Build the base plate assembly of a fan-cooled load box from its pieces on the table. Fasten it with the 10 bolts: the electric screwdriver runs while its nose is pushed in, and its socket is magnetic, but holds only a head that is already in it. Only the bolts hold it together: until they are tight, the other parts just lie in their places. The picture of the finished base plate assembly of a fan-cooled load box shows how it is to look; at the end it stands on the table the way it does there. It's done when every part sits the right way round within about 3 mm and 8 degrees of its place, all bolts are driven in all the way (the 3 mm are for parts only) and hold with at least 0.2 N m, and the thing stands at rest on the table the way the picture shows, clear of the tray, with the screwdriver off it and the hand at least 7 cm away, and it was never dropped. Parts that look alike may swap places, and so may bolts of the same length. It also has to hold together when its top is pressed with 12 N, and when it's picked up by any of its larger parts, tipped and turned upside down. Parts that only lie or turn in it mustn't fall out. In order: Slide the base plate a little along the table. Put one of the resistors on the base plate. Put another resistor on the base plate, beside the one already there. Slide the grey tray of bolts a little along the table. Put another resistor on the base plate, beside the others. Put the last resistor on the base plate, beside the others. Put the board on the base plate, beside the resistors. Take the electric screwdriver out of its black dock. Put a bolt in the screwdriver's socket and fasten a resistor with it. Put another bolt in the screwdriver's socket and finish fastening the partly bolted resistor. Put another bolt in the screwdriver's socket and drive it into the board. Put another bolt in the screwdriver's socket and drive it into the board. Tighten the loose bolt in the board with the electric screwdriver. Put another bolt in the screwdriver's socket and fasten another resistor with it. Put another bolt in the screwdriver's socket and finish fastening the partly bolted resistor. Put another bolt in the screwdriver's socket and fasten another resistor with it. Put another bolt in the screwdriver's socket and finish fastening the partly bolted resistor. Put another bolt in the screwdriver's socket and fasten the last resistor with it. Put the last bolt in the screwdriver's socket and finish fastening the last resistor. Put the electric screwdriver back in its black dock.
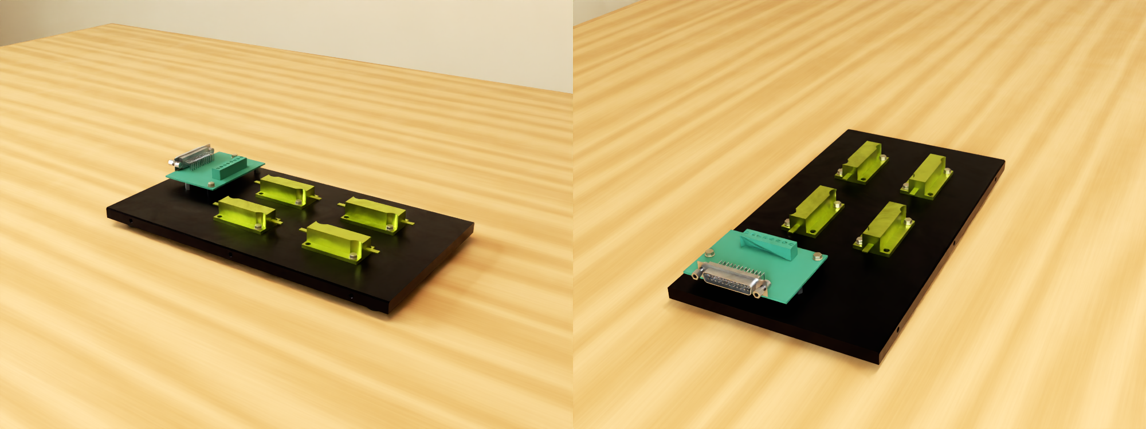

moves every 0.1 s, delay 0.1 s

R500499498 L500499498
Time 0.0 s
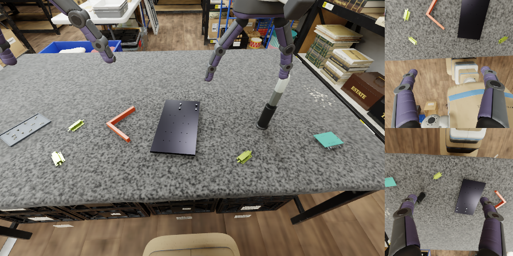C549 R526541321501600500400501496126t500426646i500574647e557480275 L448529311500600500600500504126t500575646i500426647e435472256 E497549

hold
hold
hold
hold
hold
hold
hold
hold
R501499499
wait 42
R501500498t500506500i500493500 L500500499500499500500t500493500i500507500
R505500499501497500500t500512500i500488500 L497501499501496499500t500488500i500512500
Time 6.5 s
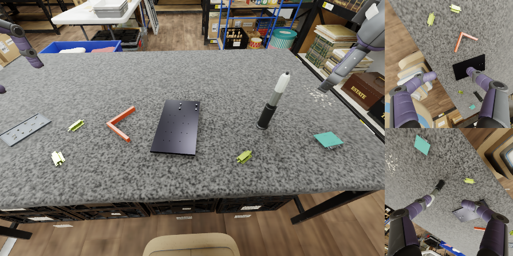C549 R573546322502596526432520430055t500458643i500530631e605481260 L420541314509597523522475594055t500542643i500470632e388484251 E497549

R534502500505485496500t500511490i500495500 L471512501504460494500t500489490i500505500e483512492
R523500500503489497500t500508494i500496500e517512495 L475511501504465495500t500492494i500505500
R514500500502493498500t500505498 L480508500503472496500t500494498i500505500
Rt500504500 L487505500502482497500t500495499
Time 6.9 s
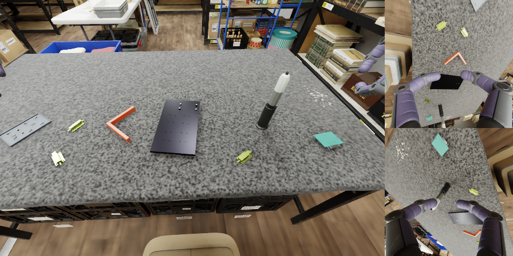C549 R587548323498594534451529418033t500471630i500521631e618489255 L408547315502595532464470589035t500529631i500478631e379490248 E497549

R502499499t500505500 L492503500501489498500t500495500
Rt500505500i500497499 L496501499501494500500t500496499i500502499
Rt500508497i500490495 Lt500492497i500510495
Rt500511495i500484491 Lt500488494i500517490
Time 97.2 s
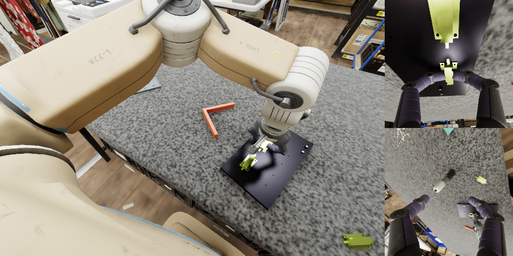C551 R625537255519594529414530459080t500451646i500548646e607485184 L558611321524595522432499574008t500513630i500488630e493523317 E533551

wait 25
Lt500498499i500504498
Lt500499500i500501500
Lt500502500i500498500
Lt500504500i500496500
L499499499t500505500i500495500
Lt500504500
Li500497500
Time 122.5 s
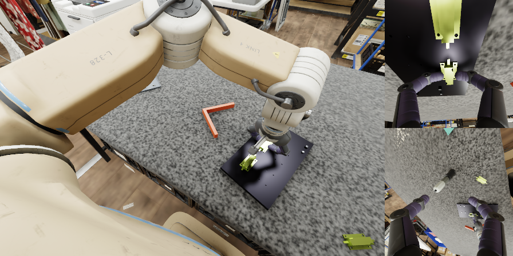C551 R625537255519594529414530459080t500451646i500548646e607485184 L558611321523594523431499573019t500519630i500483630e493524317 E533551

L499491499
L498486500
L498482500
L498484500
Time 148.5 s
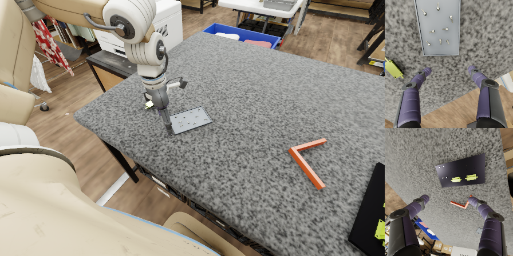C551 R625538255519594529414530459080t500451646i500548646e608485184 L476600339504600501541500409092t500557651i500447652e424513336 E533551

Lt500507498
Lt500503499
Lt500502499
Lt500502499
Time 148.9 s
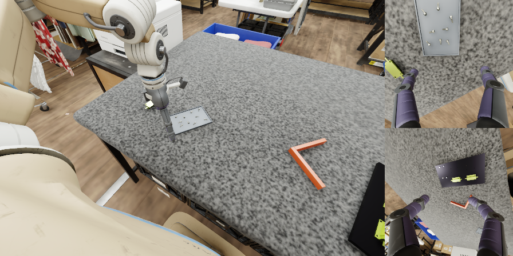C551 R625538255519594529414530459080t500451646i500548646e608485184 L476600339504600501541500409126t500574646i500427647e424513336 E533551

Lt500500499
L499498499t500497501i500502501
L499495500t500493503i500508503
L498491502501499499500t500493503i500510503
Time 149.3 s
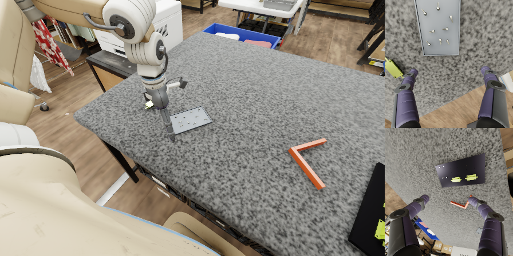C551 R625538255519594529414530459080t500451646i500548646e608485184 L476600339504600501541500409126t500573646i500428647e423513336 E533551

L495490507501497498500t500494502i500509503
L491491515502494497500t500498500i500504501
L486493524504491495500t500498500i500503500
L482497533506488493500i500501500
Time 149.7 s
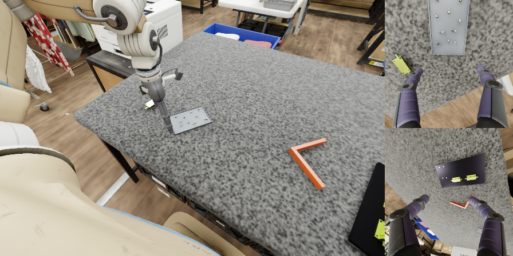C551 R625538255519594529414530459080t500451646i500548646e608485184 L474597344507600504546500411113t500567649i500437650e419513335 E533551

L477502542507485491500t500498500i500503500
L475507546508483490500t500497500i500503500
L477511542507485491500t500497500i500504500
L480512535506487493500t500497499i500503499e482514493
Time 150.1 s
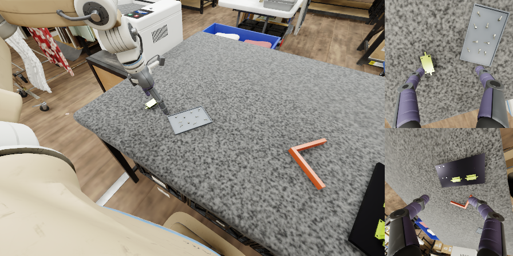C551 R625537255519594529414530459080t500451646i500548646e608485183 L465599362518597516565500424106t500563649i500441650e406520331 E533551

L485512526506490495500t500497499i500503499
L491510516505493497500t500497499i500503499
L496508508t500496499i500504499
L499505503501499499500t500496500i500504499
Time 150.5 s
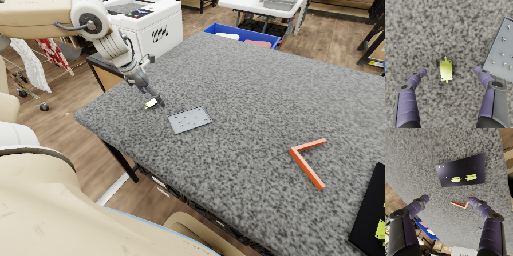C551 R625537255519594529414530459080t500451646i500548646e608485184 L460604373522595524574500433097t500559648i500445649e400525329 E533551

Lt500495500i500505499
Lt500494500i500505499
Lt500494499i500505499
Lt500494499i500506499
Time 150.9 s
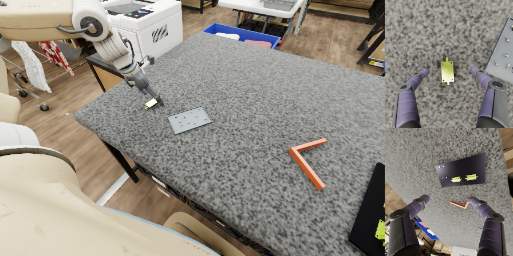C551 R625537255519594529414530459080t500451646i500548646e608485184 L460605374522594525574500433084t500552647i500452648e400526329 E533551

Lt500494499i500507499
Lt500493499i500507499
Lt500493499i500507499
Lt500494499i500506499
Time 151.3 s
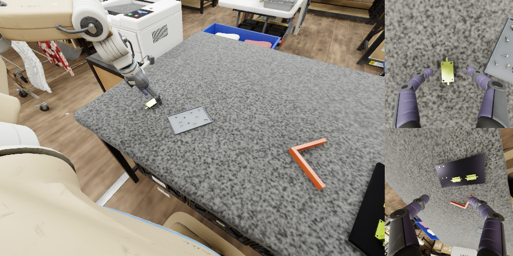C551 R625537255519594529414530459080t500451646i500548646e608485184 L460605374522594525574500433067t500544646i500460647e400526329 E533551

Lt500494499i500507499
hold
Lt500497499i500503499
hold
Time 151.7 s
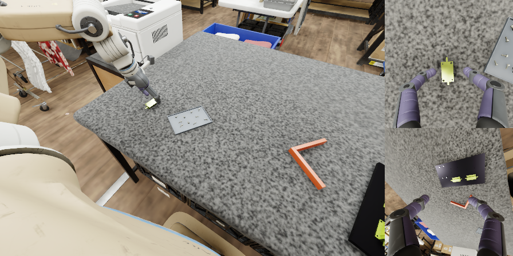C551 R625537255519594529414530459080t500451646i500548646e608485184 L460605374522594525574500433052t500536644i500467645e400526329 E533551

Li500501499
hold
Lt500500499
hold
Li500500499
Lt500499499
Li500500499
Li500500499
hold
Lt500500499i500500499
hold
hold
hold
hold
hold
Li500500499
hold
Lt500499499
hold
hold
hold
hold
hold
Li500501500
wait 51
L500499499
L499502500
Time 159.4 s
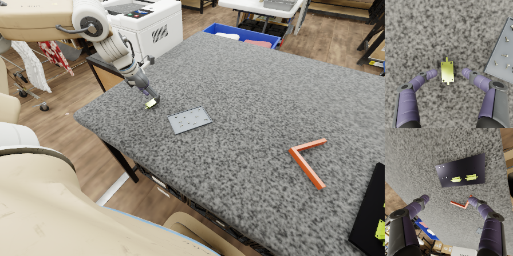C551 R625537255519594529414530459080t500451646i500548646e608485184 L460605374522594525574500433047t500534641i500469642e400526329 E533551

L499505501
L500509501500499500500
L500511501
L499513500
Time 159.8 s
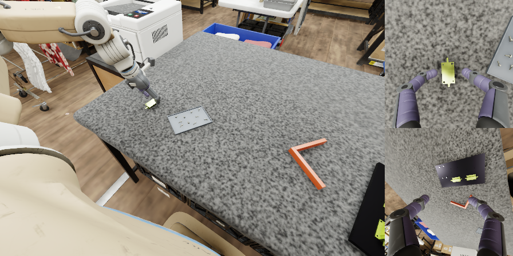C551 R625537255519594529414530459080t500451646i500548646e608485184 L460608374522594525574500433047t500534641i500469642e400527329 E533551

L499512500
L500509500e501508502
L500505499
hold
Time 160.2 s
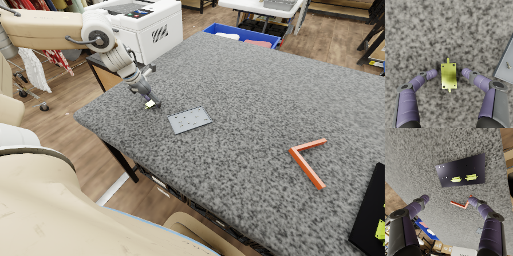C551 R625537255519594529414530459080t500451646i500548646e608485184 L460613375522594525575500434047t500534641i500469642e401529330 E533551

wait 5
L499502499
L499504499
L500499499500500500500
L499498499
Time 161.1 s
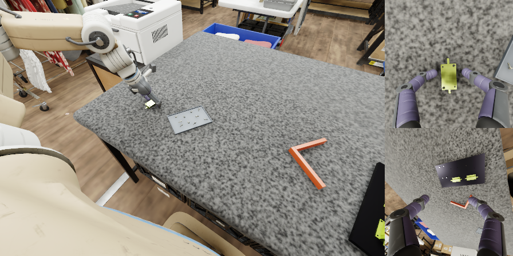C551 R625537255519594529414530459080t500451646i500548646e608485184 L460613375522594525575500434048t500534640i500469641e401530330 E533551

Li500500499
Lt500500499
hold
hold
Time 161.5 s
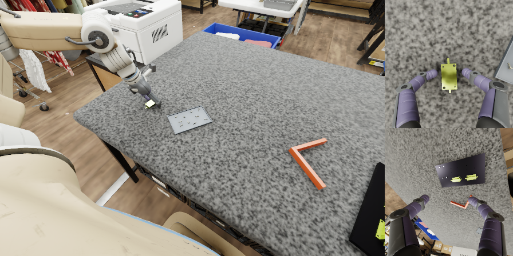C551 R625537255519594529414530459080t500451646i500548646e608485184 L459613375522594525575500434047t500534640i500470640e401530330 E533551

hold
L500500498
L499501498
L499502499
L499498499
